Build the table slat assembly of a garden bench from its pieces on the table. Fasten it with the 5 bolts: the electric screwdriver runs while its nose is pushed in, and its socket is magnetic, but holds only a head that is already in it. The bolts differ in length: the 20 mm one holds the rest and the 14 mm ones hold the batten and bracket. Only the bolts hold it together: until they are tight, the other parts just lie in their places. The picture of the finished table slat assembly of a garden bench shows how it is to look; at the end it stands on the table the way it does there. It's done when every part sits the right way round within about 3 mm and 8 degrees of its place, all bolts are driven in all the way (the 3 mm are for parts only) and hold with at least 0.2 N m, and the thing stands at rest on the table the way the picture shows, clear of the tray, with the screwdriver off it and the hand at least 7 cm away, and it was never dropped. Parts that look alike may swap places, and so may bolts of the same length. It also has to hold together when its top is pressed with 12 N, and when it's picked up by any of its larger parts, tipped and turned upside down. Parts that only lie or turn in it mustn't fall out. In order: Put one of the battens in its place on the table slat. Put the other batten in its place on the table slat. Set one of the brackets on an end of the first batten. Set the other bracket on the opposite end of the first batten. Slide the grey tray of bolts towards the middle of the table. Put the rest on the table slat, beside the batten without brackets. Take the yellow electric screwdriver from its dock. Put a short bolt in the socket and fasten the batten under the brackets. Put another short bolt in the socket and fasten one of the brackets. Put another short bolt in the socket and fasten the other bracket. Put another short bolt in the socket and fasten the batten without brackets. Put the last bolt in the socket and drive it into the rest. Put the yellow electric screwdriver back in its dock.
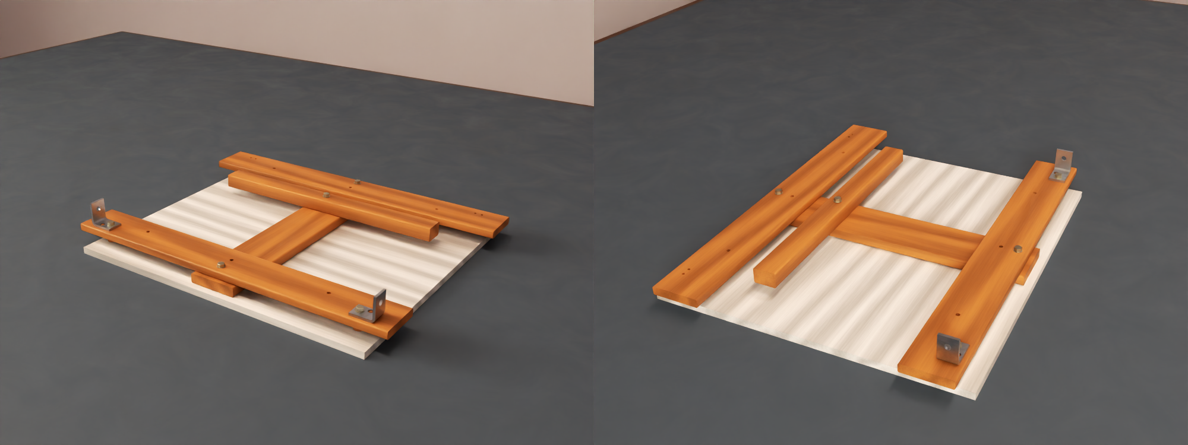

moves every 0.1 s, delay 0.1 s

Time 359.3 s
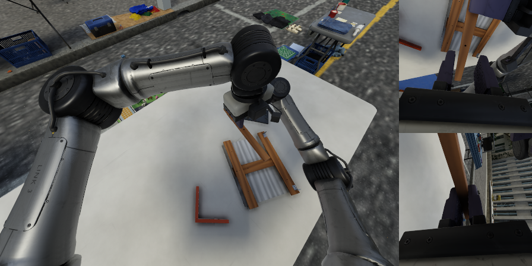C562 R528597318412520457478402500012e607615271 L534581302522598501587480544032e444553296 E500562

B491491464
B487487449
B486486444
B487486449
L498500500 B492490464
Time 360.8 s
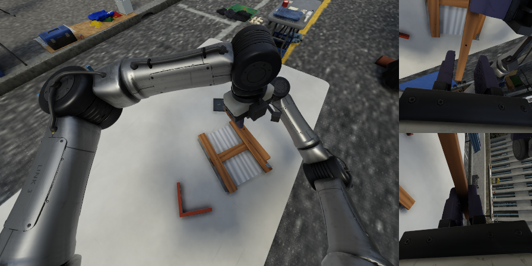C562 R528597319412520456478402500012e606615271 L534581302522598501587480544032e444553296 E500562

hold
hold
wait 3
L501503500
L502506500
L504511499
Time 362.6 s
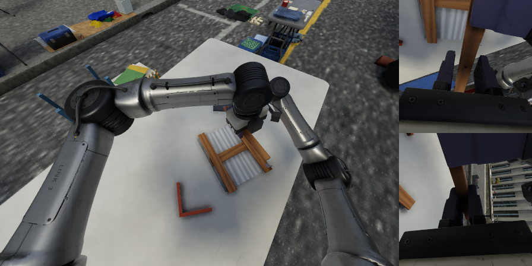C562 R528597319412520456478402500012e606615271 L538596301522598500588480543032e447562297 E500562

L500500500500500500468
hold
hold
hold
hold
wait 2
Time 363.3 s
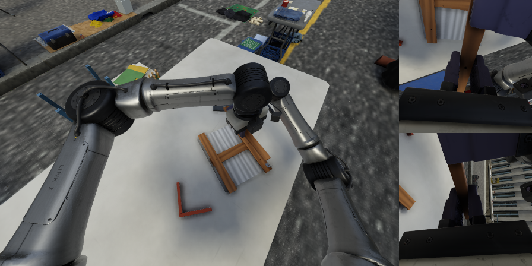C562 R528597319412520456478402500012e606615271 L538596301522598500588480543018e447562297 E500562

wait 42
R500500500500500500514
hold
hold
hold
hold
hold
R501500501
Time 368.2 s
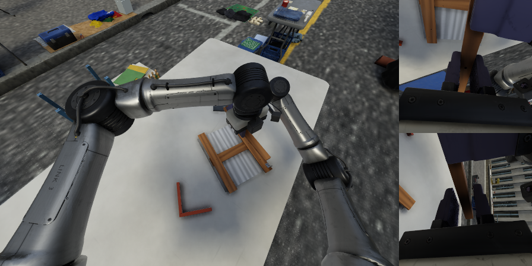C562 R528597319412520456478402500026e606615271 L538596301522598500588480543018e447562297 E500562

R503499502
R508498504
R515497507
R521496510499501498500 L501504500
R526495510496502495500 L501511501500500501500
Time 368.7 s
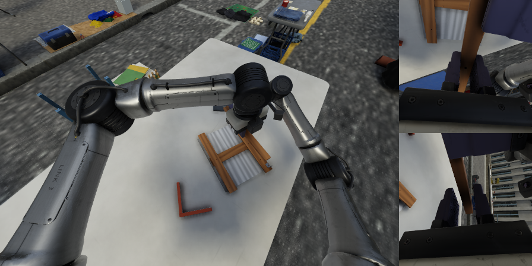C562 R532596321412520456478402500026e608613272 L538596301522598500588480543018e447563297 E500562

R527496508492504491500 L501520501500500502500
R525498504488506486500 L502529502500500504500
R522501499484508480500e522479495 L503538503500499505500
R518502495481511476500 L503543503500499506500e511516499
R515503493480514475500e523478491 L503546504500499506500
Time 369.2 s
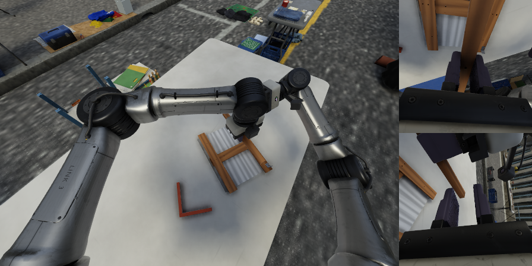C562 R544595323414530459460410519026e614606271 L539608302517599500589485544018e449568297 E500562

R514504492480516475500 L503547503501500506500e513519498
R514507492479517475500 L502549503500500506500
R514502491480519476500 L503545502501500506500
R514504493481520477500 L503545503501499506500
R515503493482522477500 L502539503500499505500
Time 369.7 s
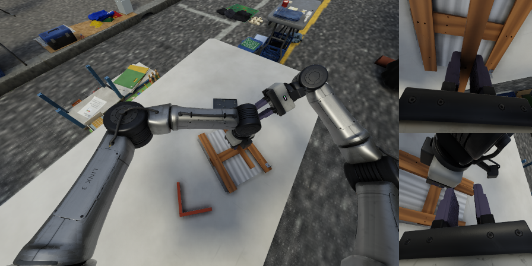C562 R552598319423556469440453565026e627594264 L540636304505600500590496544018e458582295 E500562

R515503492483523478500 L501530502500499503500e510512497
R514503492484525479500 L500520502500500502500
R514503493486526480500 L500511501
R515502493487527481500e514481488 L500504501500500501500
R515503492487528482500
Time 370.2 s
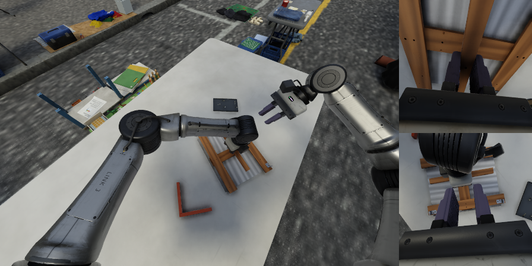C562 R559599315437576481466496594026e634585259 L541647305500600500589500545018e461585294 E500562

R515503492488530483500
R515503492489531484500
R515503492491531485500
R516502492492532486500
R516502493494533487500 L500500500
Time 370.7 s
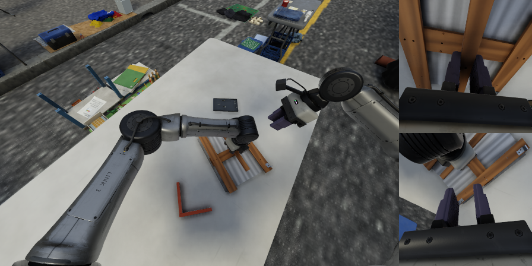C562 R567600311455589495522517596026e640579252 L541647305500600500589500545018e461585294 E500562

R516503493495533487500
R515502492496534489500
R515502492498535490500
R515502493499535491500e507491488
R515502493501535492500
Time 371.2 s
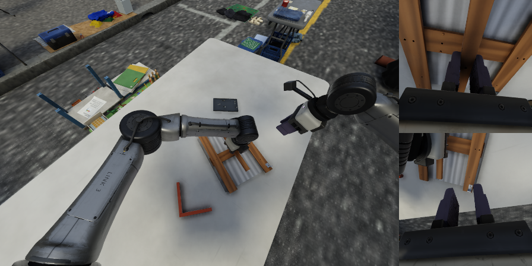C562 R574601307473596508571514569026e643576247 L541647305500600500589500545018e461585294 E500562

R515501493503535493500
R515502493503533495500
R513501493504530496500
R510501495504524497500
R506500497503516498500
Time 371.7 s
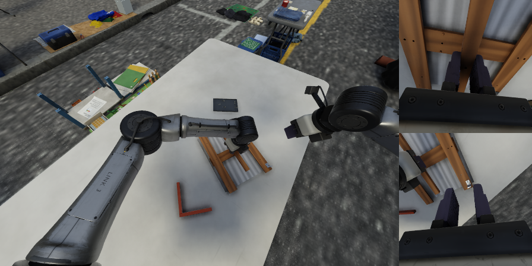C562 R582603303494597522599503516026e646574241 L541647305500600500589500545018e461585294 E500562

R504500498501509499500
hold
hold
R500500500500500500500
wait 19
L498501499
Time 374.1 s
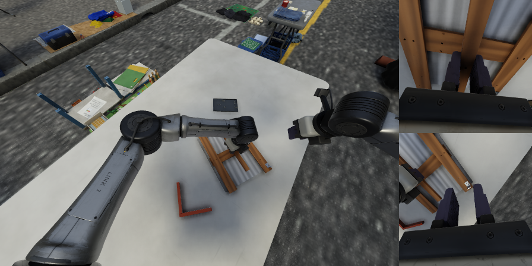C562 R584603302500597526600500500026e647574240 L541647305500600500589500545018e461585294 E500562

L494503497
L488506494
L482509492500500499500
L481512491
L484514492
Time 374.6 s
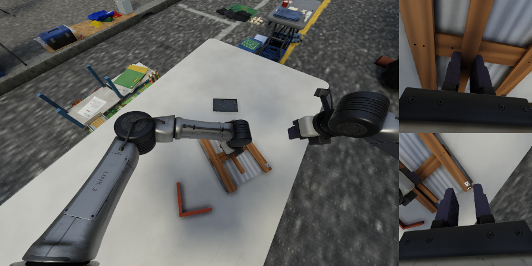C562 R584603302500597526600500500026e647574240 L534651302501600500589499545018e454587294 E500562

L490514494499500500500
L495512497
L498509499
L499505500
L500502500
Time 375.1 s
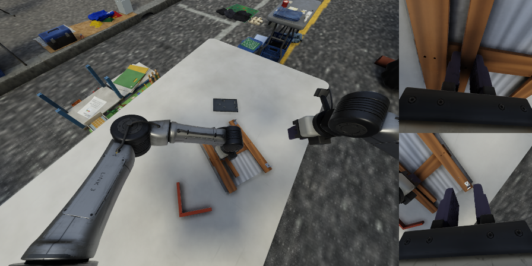C562 R584603302500597526600500500026e647574240 L531656300501600500589500545018e451591294 E500562

hold
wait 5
L500501501500501500500
hold
L500502500
L500503500
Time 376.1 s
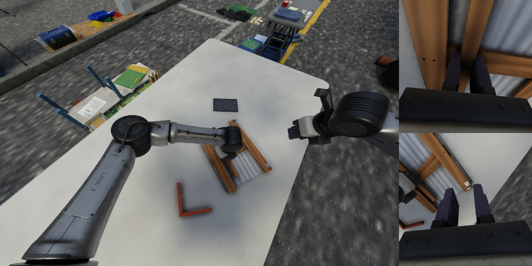C562 R584603302500597526600500500026e647574240 L531657300501600500590500544018e452591294 E500562

L500504500
L500504500
hold
hold
hold
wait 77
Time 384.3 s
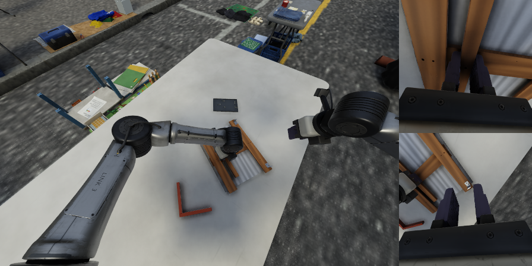C562 R584603302500597526600500500026e647574240 L532657300500600500590500544018e452591294 E500562

hold
hold
L499503500500500500514
L499503500500500500508
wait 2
L500500500
L501498500
L501493500
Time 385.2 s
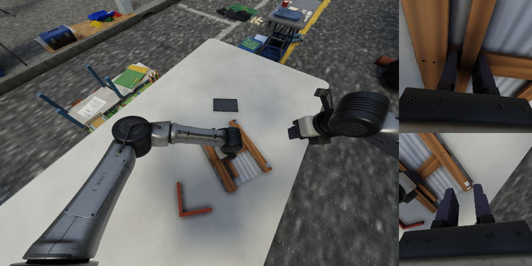C562 R584603302500597526600500500026e647574240 L531658300500600500590500544026e452592294 E500562

L500485500
L499479501e497485504
L499475501
L500477500
L500482500
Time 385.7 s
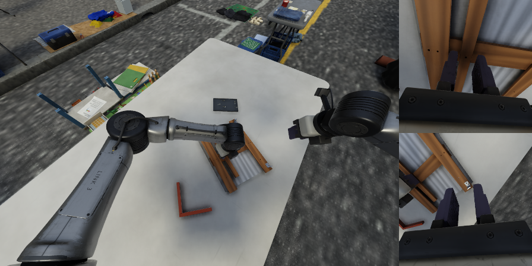C562 R584602302500597526600500500026e647574240 L531649300501600500590499544026e451586295 E500562

L501489499
L500495500
L500499500
hold
hold
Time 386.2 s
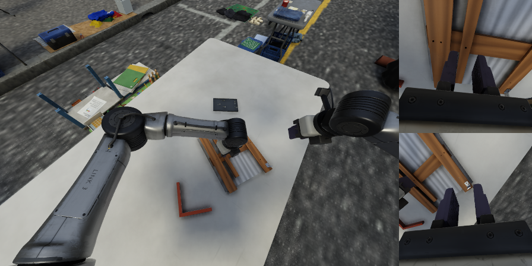C562 R584602302500597526600500500026e647574240 L531644300501600500590500544026e450583296 E500562

L500500500
R500495500e500492500 L500495500
R500486500e500484500 L500487500e500485500
R500479501e500477500 L500479500e500478500
R500478501e500476500 L501477501e500477500
R500481500e500480500 L500481500e500480500
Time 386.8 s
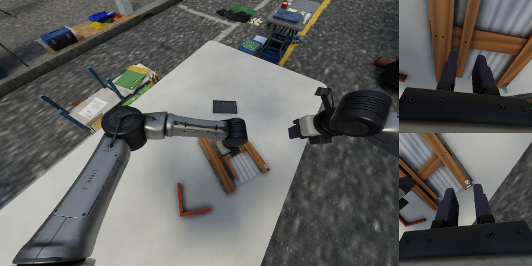C562 R584602303500597526600500500026e647573240 L531644300501600500590500544026e450583295 E500562

R500487499 L500488500
hold
R500500500
hold
hold
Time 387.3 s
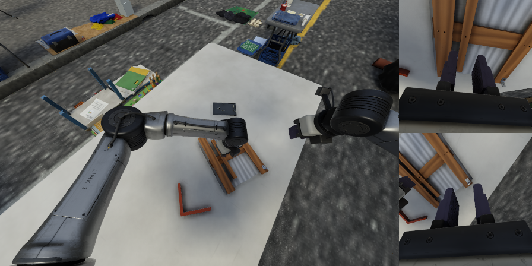C562 R584602302500597526600500500026e647573240 L531643300501600500590500544026e451583296 E500562

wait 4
R498500500500500500504 L498499500
R493500501 L493498500500501500500
R485500503499499500500 L486495500
R474499506498497499500 L475492501502503500500
R464498509497496499504 L465488501503504500500
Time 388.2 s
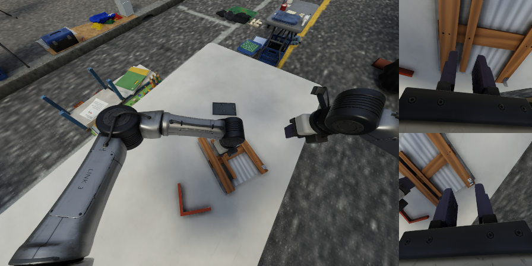C562 R578601304500597524600500502030e644573246 L526641300501600501591499542026e445581296 E500562

R455497511497496499500 L456485501503505500500e458484500
R450497512497496499503 L452483500503505501500
R448497512497495499500 L450483500503505501500
R448498511496495499504 L450483500503506501500
R447497510496495499500e458496541 L450482501503506500500
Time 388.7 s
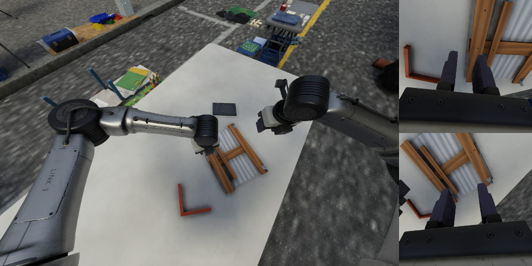C562 R553600309500598518599498510041e626575270 L502633300500600507594497533026e420574294 E500562

R448497511496495499504 L451482501503506501500
R448497511497495500500e456491534 L451483502503505501500
R449499510497495500504e456485529 L451484501503505501500e453487479
R448497511497495499500 L451482500503505501500
R447496512497495500504 L450481502503506501500
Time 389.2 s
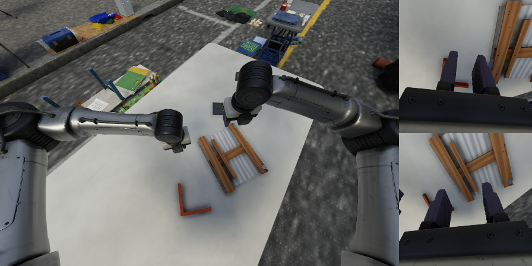C562 R526600315500599512598498519049e603571287 L476625301501599513597496523026e395567284 E500562

R448499512496495500500 L450485502503506502500
R449497511496495500504 L451482500503505501500
R448498511497495500500e448493515 L452483500503505501500
R447498512497495500503 L450483501503506501500
R447498512497495500500 L449482501504506502500
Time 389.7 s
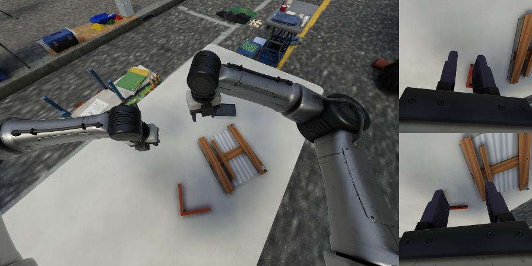C562 R501600320500600506596499527060e581570295 L453618301500598518599497514026e377565270 E500562

R450499511497495500503 L450483500504505502500
R456498509497495500500 L451483500503505502500
R465498508498497500500 L453483500503505501500
R477498505499498500500 L459485501503505501500
R487499503 L467488501502504501500
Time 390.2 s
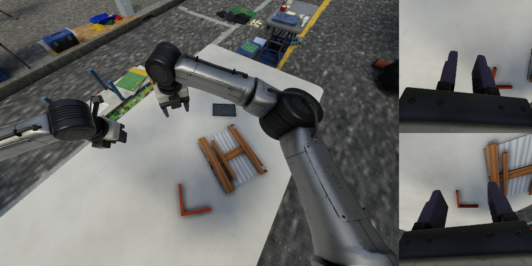C562 R478599325500600500594500534063e553568297 L426608301500597525600499503026e359563243 E500562

R495499501 L478492501501502501500
R499500501500500501504 L487495501501501501500
hold
L499500500
hold
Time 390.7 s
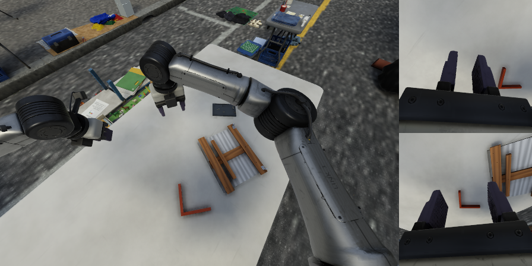C562 R477599326500600500594500535065e552568297 L419606301500597526600500501026e356564238 E500562

R500500500500500500497
L500500500
hold
hold
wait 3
B499498503
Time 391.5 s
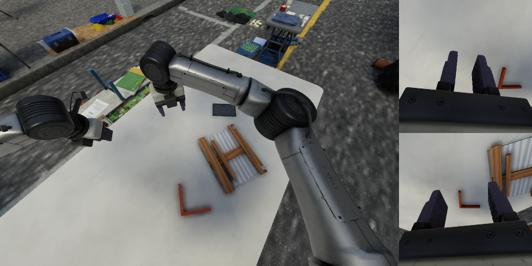C562 R477599326500600500594500535064e552568297 L419606301500597526600500501026e356564238 E500562

B496495509
B492489517
B488483525
B483478534
B478473541
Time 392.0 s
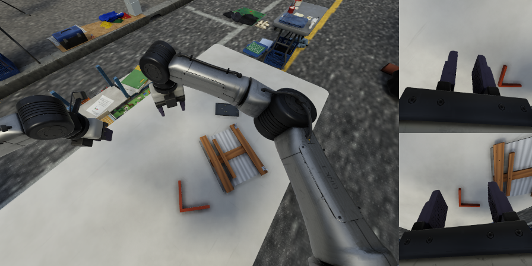C562 R477599326500600500594500535064e552568297 L419606302500597526600500501026e356564240 E500562

B474468548
B469464555
B463462561
B457460566
B452458570
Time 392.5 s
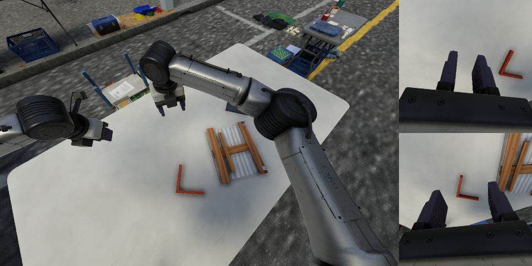C562 R477599326500600500594500535064e552568298 L419606302500597526600500501026e355564243 E500562

B447457575
B442458577
B438461580
B435464580
B433467581
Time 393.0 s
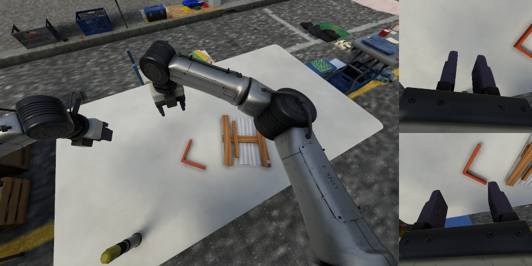C562 R477599326500600500594500535064e552568297 L419606301500597526600500501026e356564238 E500562

B431471580
B431477578
B432482576
B436486573
B440489569
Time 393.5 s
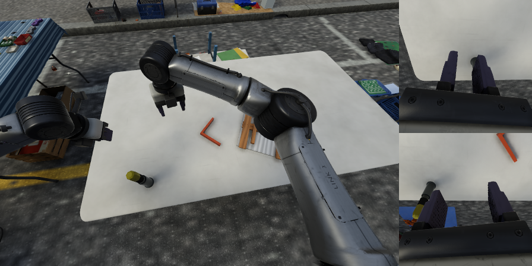C562 R476599326500600500594500535064e554568299 L419606301500597526600500501026e357564245 E500562

B445493563
B450497557
B456500552
B462501546
B469502538
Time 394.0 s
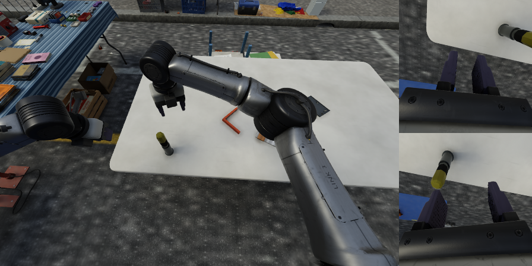C562 R476599326500600500594500535064e552568297 L419606301500597526600500501026e356564238 E500562

B476502529
B483502521
B490502513
hold
hold
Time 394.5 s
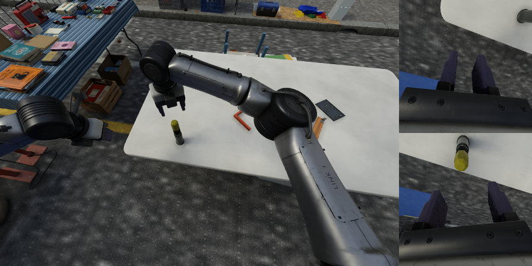C562 R477599326500600500594500535064e552568297 L419606301500597526600500501026e356564238 E500562

hold
hold
R499500499
hold
hold
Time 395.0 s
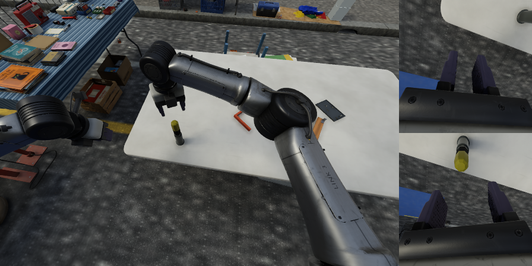C562 R477599326500600500594500535064e552568297 L419606301500597526600500501026e356564238 E500562

hold
hold
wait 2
R500503500 L500503500
R500511500e500511500 L500511500e500511500
R500519500 L500519500e500520500
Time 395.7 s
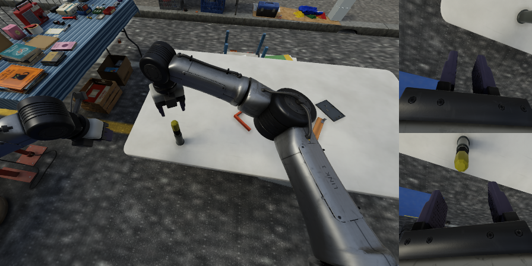C562 R476600326500600500594500535064e552568297 L419607301500597526600500501026e356564238 E500562

R500524499e500525500 L500524499e500526500
R500522500 L500522500e500523500
R500519500 L500519500e500519500
R500511500 L500510501
R500502500
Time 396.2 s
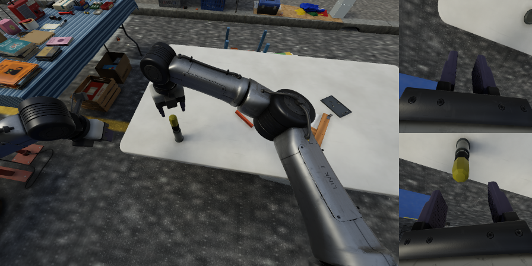C562 R477600326500600500594500535064e552569297 L419607301500597526600500501026e356564238 E500562

hold
hold
R500501500
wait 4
R499500499
R498502498
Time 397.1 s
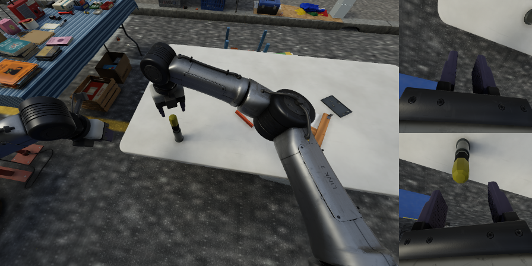C562 R477600326500600500594500535064e552569297 L419607302500597526600500501026e356565238 E500562

R498505498500499500500
R499508498
R499509499
R499509500
R499509500
